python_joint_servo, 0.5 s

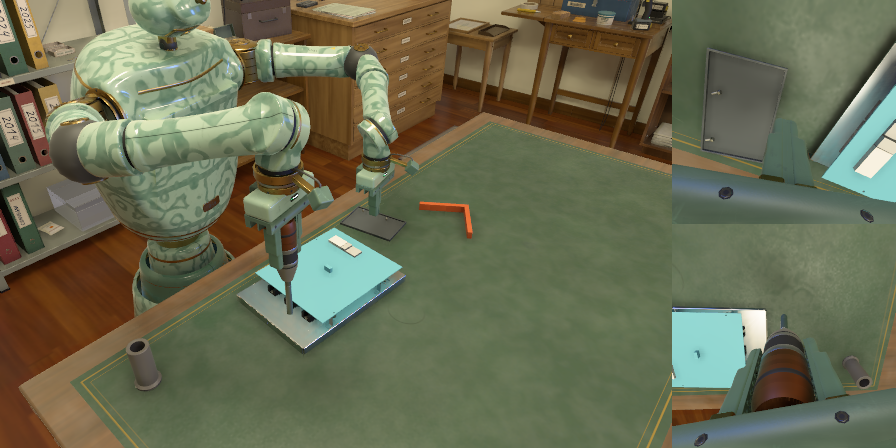R joints 121 36 -98 65 -121 124 -14, 616 -291 288, 1 0 -100, 0 -100 0, 38. L joints 104 34 -104 94 -117 91 32, 539 167 84, 0 0 -100, 0 -100 0, 0. Torso joints 241. Base. Camera 1011 -790 775, -43 70 -57, 86 52 -1
right.servo_j([2.110, 0.628, -1.703, 1.128, -2.111, 2.156, -0.249])
right.gripper.move(0.038)
left.servo_j([1.812, 0.594, -1.822, 1.632, -2.035, 1.592, 0.559])
left.gripper.move(0.000)
torso.move(0.241)
base.move(0.000, 0.000, 0.000)

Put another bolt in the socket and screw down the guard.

right.servo_j([2.113, 0.628, -1.704, 1.129, -2.111, 2.158, -0.250])
right.gripper.move(0.028)
left.servo_j([1.737, 0.717, -1.752, 1.654, -2.110, 1.627, 1.182])
